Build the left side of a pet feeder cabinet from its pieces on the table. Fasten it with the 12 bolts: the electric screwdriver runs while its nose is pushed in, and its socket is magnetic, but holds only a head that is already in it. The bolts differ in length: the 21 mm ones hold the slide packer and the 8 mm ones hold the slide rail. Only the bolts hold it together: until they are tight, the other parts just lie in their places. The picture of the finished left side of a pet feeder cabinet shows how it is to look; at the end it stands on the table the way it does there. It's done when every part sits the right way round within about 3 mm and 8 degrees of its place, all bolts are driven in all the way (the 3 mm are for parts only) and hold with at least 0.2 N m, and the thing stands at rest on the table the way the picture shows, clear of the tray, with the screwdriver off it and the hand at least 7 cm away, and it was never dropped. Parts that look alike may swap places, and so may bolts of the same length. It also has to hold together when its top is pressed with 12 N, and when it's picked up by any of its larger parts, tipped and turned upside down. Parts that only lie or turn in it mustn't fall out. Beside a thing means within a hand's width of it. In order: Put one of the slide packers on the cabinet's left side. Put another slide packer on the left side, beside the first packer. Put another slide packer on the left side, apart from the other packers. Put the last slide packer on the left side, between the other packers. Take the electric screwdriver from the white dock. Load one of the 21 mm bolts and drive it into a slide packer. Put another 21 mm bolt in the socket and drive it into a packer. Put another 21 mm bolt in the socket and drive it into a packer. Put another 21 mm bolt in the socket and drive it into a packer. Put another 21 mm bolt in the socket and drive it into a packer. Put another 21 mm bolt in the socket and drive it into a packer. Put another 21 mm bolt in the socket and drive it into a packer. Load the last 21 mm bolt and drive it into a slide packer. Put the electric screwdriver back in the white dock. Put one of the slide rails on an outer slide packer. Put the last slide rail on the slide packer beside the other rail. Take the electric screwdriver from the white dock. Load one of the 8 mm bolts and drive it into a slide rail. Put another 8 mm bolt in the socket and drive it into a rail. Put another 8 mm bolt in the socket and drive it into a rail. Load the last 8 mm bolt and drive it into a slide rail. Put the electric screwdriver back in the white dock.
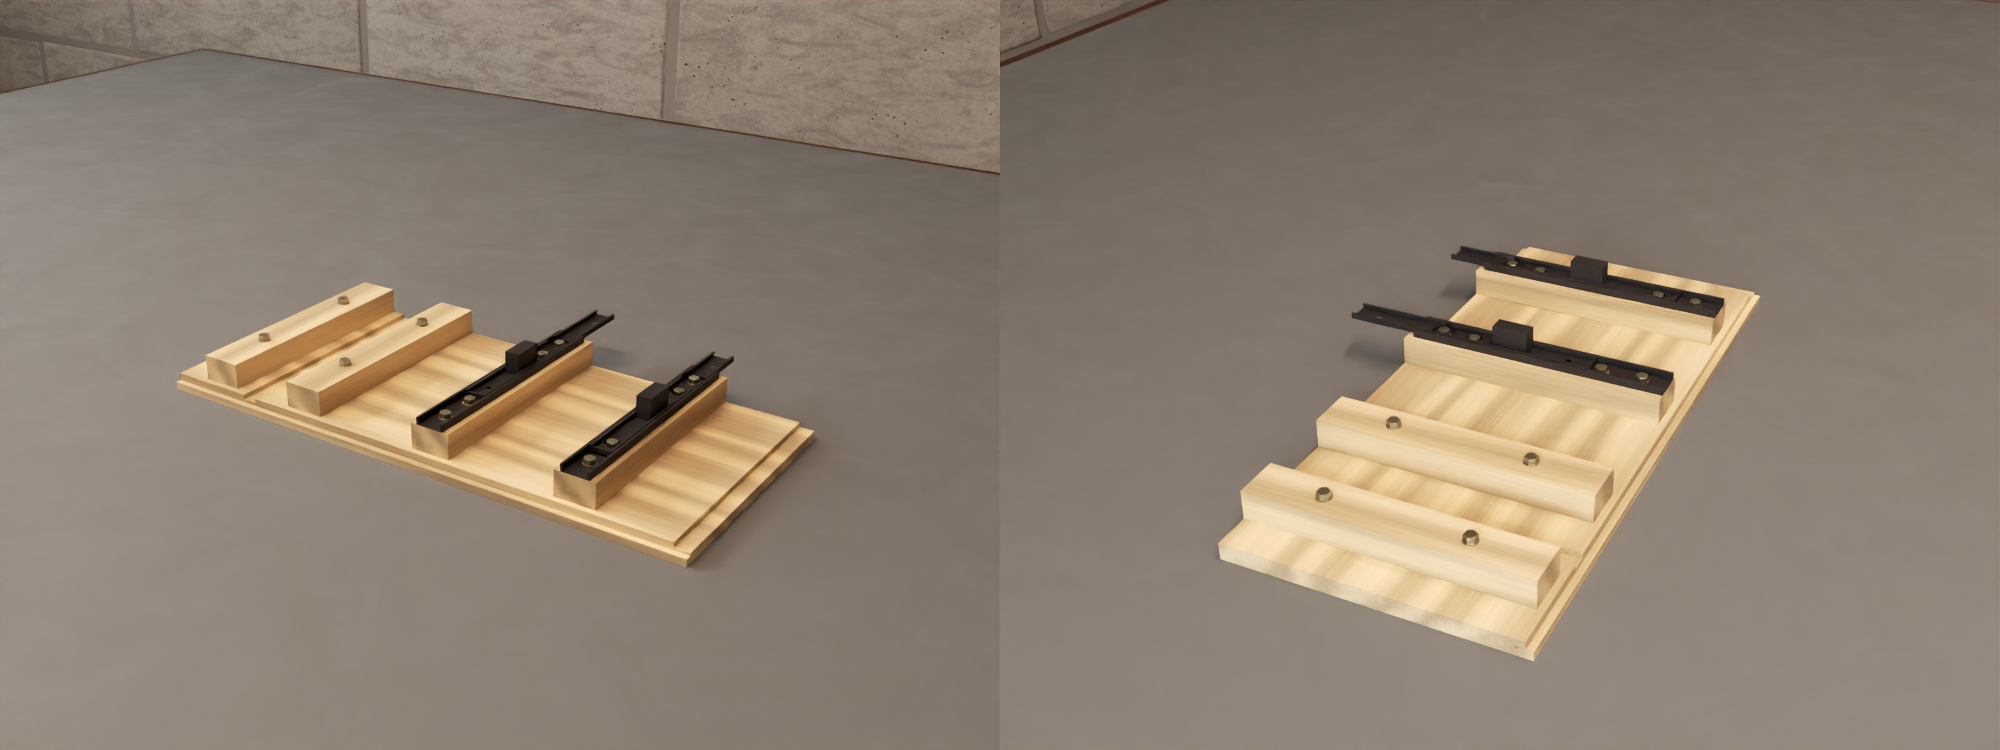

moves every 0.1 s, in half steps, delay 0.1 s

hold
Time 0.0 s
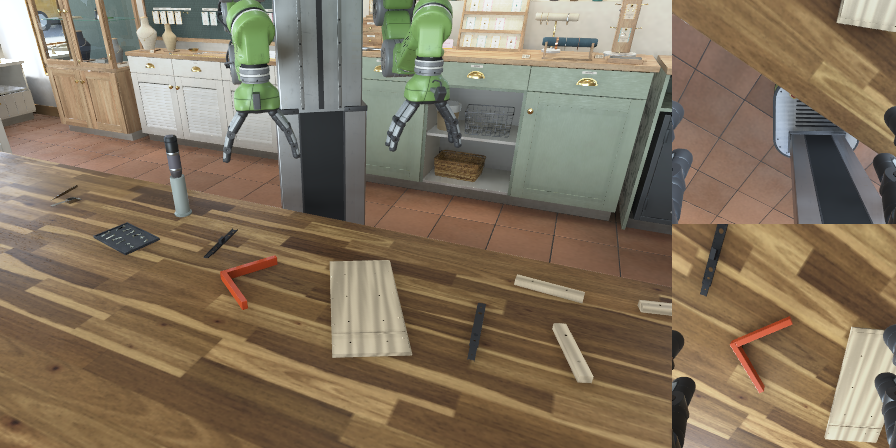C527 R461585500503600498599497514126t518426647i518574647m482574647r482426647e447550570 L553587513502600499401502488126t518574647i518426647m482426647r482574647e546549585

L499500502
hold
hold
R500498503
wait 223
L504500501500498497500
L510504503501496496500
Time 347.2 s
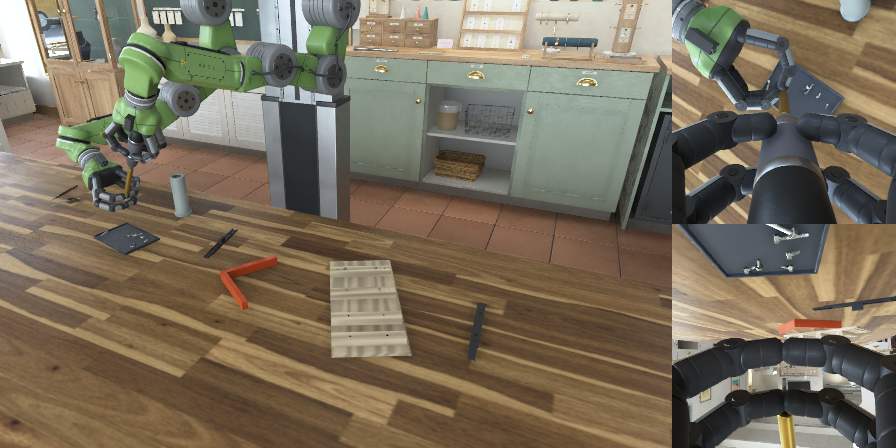C527 R372624521569546445563498578000t518494629i518506629m482507629r482493629e389578607 L386590511458584535589546495011t519514631i518488630m482491629r482511630e465546545

R504494501
R504496501
hold
hold
R502496501
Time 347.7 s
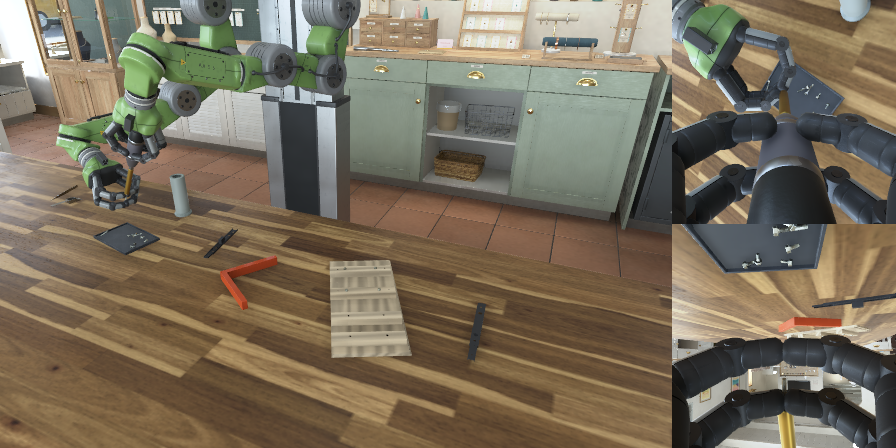C527 R372623521569546444563499578000t518494629i518506629m482507629r482493629e389578607 L386590511458584535589546495011t519514631i518488630m482491629r482511630e465546545

hold
R503496500
hold
R504498498
hold
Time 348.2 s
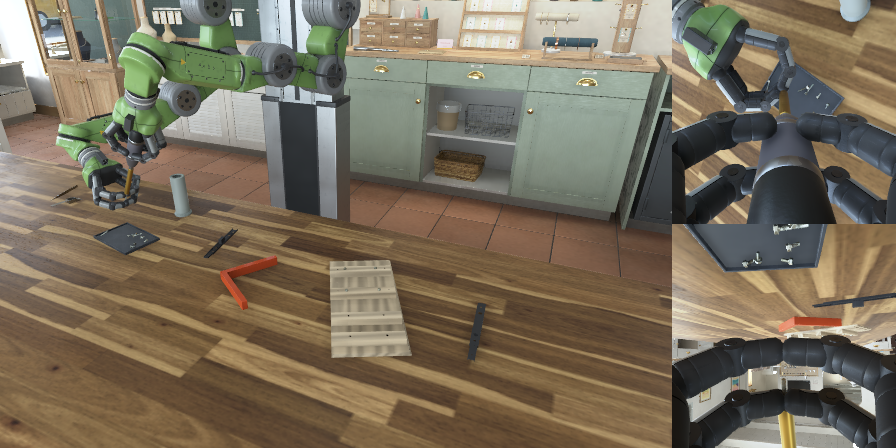C527 R372623521569546444563498578000t518494629i518506629m482507629r482493629e389578607 L386589511458584535589546495011t519514631i518488630m482491629r482511630e465546545

R504496501
R503496502 Lr500493497
hold
R500500503
R499506504
R497510508
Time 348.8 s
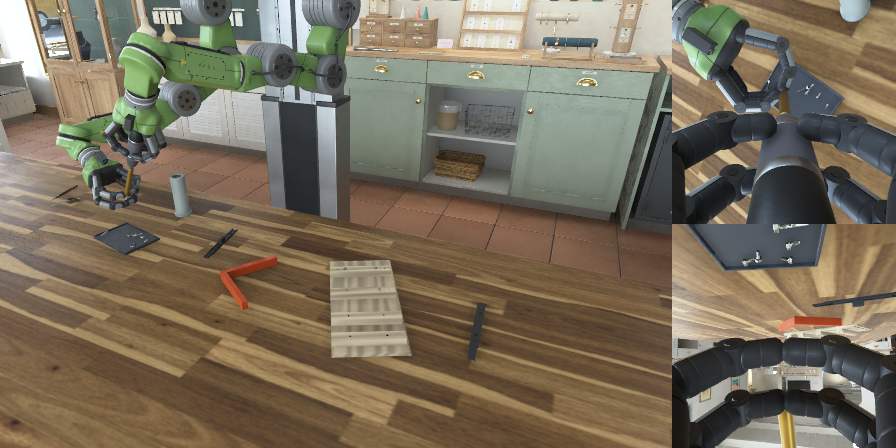C527 R372623521569546444563499578000t518494629i518506629m482507629r482493629e389578607 L386590511458584535589546495011t519514631i518488630m482491629r482511630e465546545

R494512508
R494514508
R493518509
R495514509
R497508508t500503499i500495498m500496498r500504498
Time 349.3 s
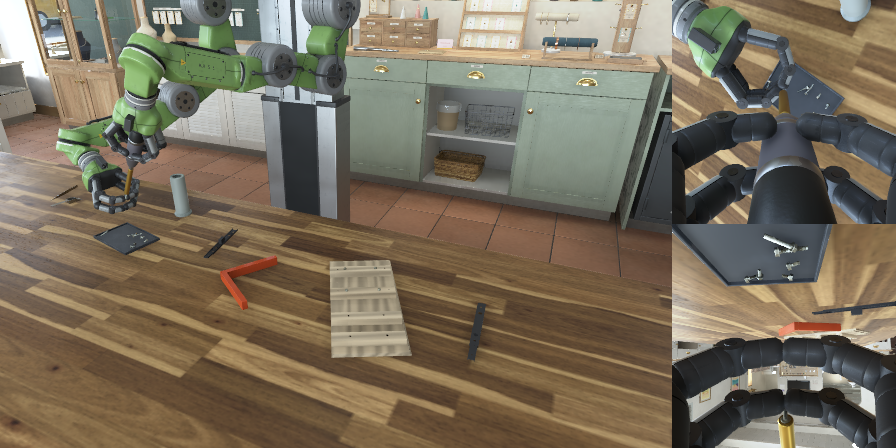C527 R370627523569546444563498578000t518494629i518506629m482506629r482494629e388579607 L386590511458584535589546495011t519514631i518488630m482491629r482511630e465546546

Rr500504498
hold
hold
Rm500496498
hold
hold
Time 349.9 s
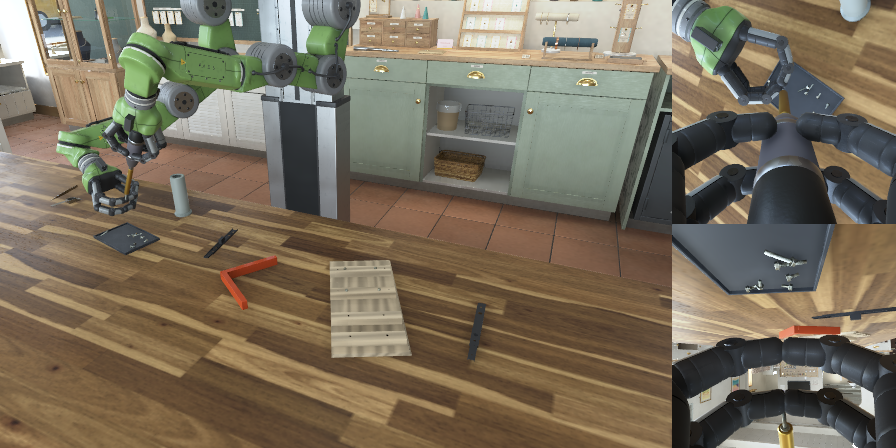C527 R370628523569546444563498578000t518494630i518506629m482506629r482494629e388579607 L386590511458584535589546495011t519514631i518488630m482491629r482511630e465546545

R503498502
hold
hold
hold
hold
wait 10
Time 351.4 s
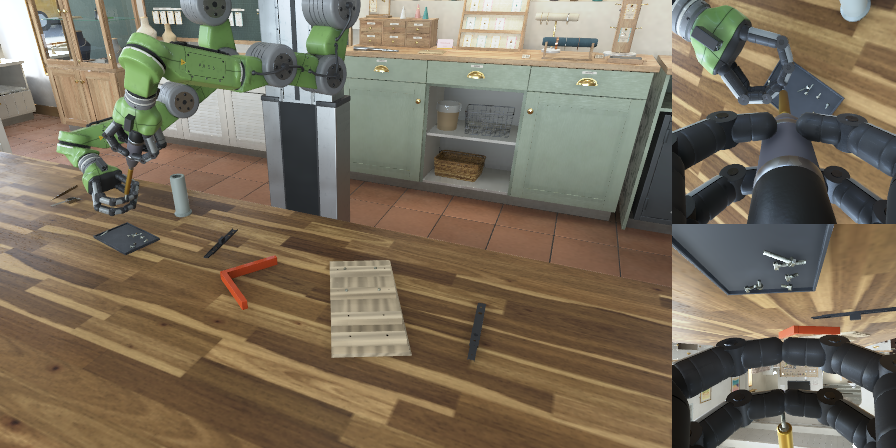C527 R370628524569546444563498578000t518494630i518506629m482506629r482494629e388579607 L386590511458584535589546495011t519514631i518488630m482491629r482511630e465546545

hold
hold
hold
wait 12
R499498507506502499500i500496498m500497498r500503498 L506494499
R492498517518508499500t500499500i500501500m500501500r500499500 L512490497
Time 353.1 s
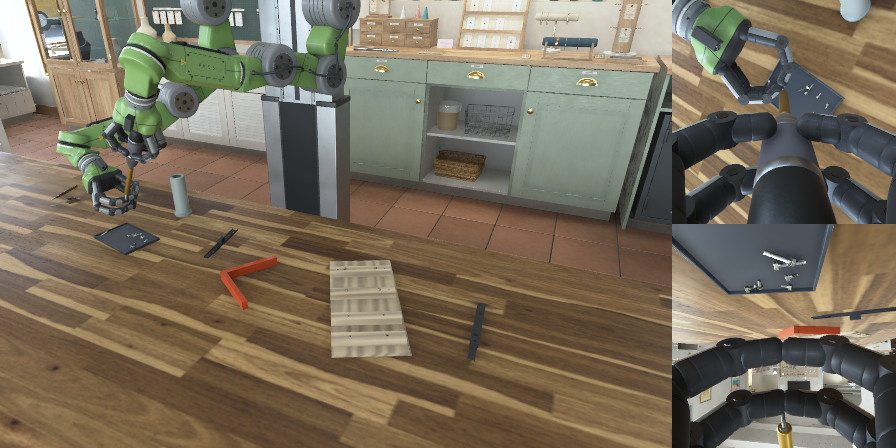C527 R370628524569546445563497577000t518494630i518506629m482506629r482494629e388579607 L386589511458584535589546495011t519514631i518488630m482491629r482511630e465546545

R484498533538518500500t500495500i500505501m500506501r500495501 L529488490498502499500e507502495
R473496550561530500500t500493500i500507501m500507501r500493501 L546488480495504496500
R465496564576544501500m500506501r500494501 L565492472489508494500
R460498570583552505500m500503501 L577498467488510493500
R457498573582560509500t500499501 L584504462487510490500
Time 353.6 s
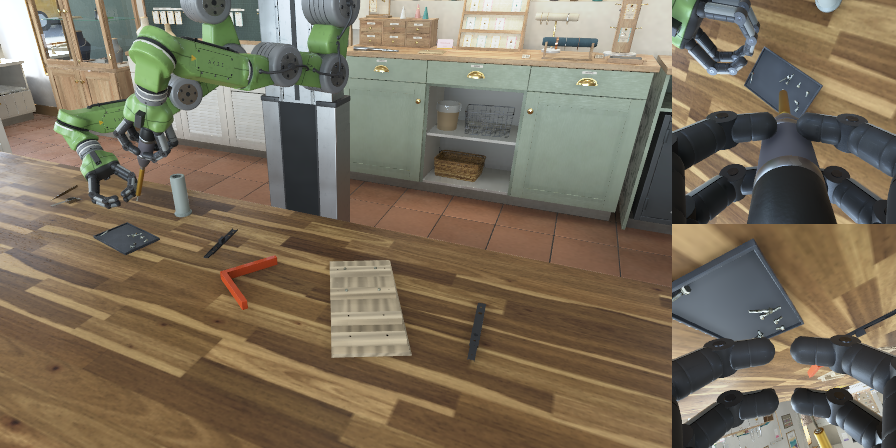C527 R363629536556569455580467550009t518487630i518512630m482512630r482488630e391574610 L396588507462587532590543489011t519514631i518488630m482491629r482511630e468546545

R457500571578564514500 L584506462487510490500
R459500572572570519500 L584506462487512490500
R459500572567572525500e518488504 L584506462489512489500
R460500570560572527500 L585506463489512489500
R463500563550566530500e513506500 L585506463489512489500
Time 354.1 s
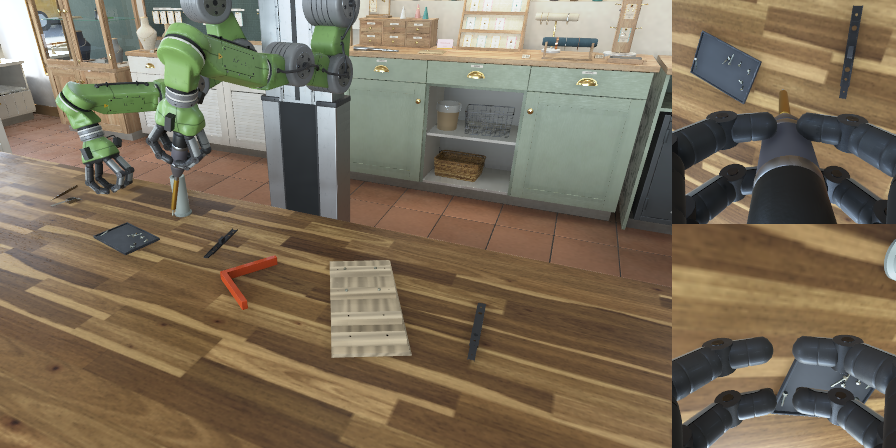C527 R350630555525596485592472473011t518486631i518513630m482513631r482487630e396568613 L418590496472593525591534477011t519515631i518488630m482491629r482511630e476546544

R472500549537552527500 L583506463489512489500
R484500530524532519500 L583508463489512489500
R492498517513516510500 L584508465489512489500
R499500507505506504500 L584510465489512489500
L583510463489512489500
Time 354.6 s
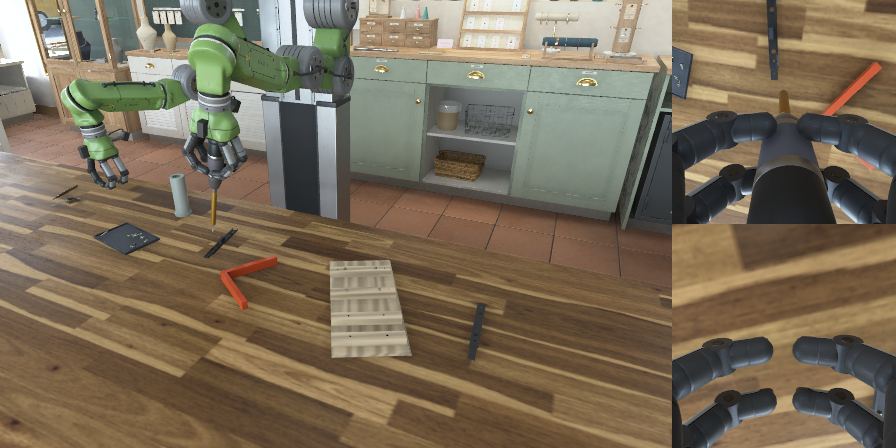C527 R345630565507600503579497439011t518486631i518513630m482513631r482487630e398568613 L440593486483597518591523464011t518515631i518488630m482491629r482511630e482547543

L583512463489512489500
L581510465490512487500
L581510465490512487500e519510492
L581510465490512487500
L579510465490510490500e519506492
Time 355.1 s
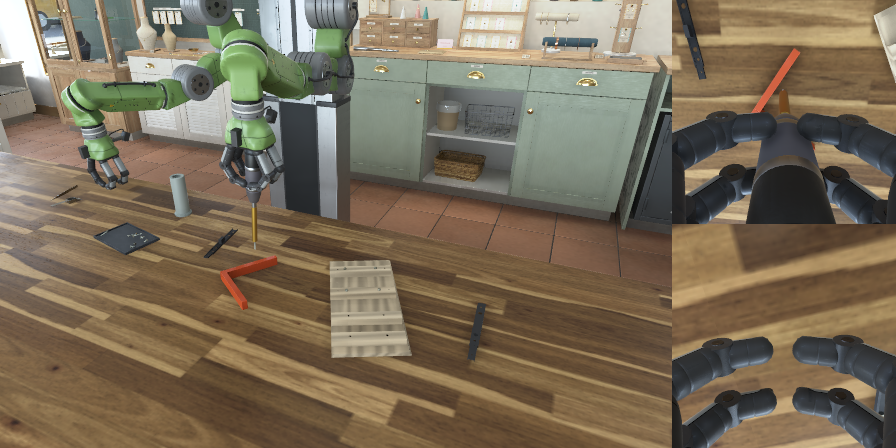C527 R345630565506600503579497439011t518486631i518513630m482513631r482487630e398568613 L463598475496599510587509452011t518515631i518488630m482491629r482511630e488551541

Re497506498 L565506472492508491500
L546504480493506492500e509502495
L526502490495504493500
L511496496
Lr500494497
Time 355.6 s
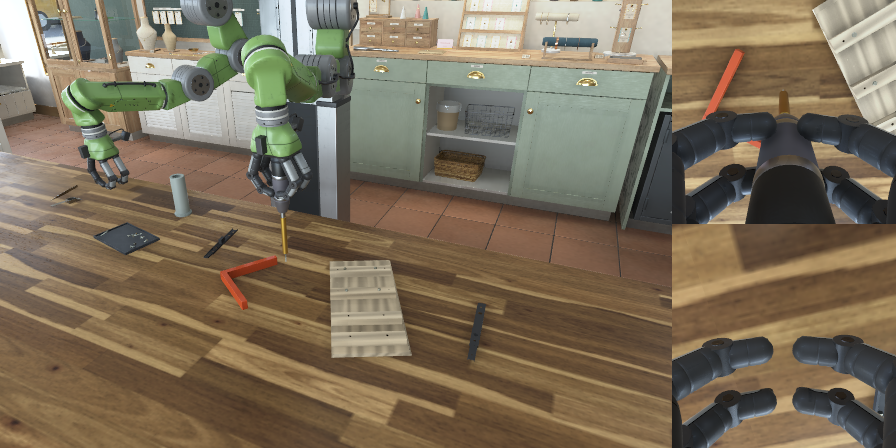C527 R345630565506600503579497439011t518486631i518513630m482513631r482487630e398569613 L474600470502600506585502447011t518515631i518488630m482491629r482510630e491552540

L500496503
hold
B501501500
B504508500
B509520500
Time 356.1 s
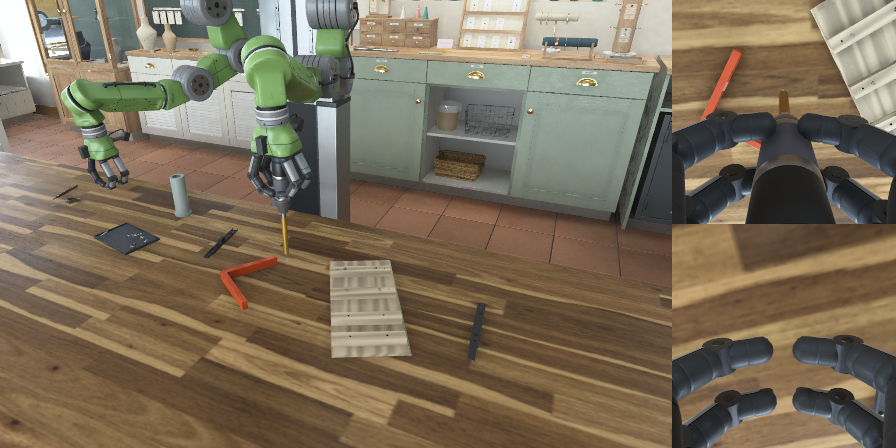C527 R345630564507600503579496439011t518486631i518513630m482513631r482487630e399569612 L474599469502600506585501448011t518515631i518488630m482491629r482510630e491553539

B515534499
B520546499
B524554500
B525557500
R500498503 B525557500
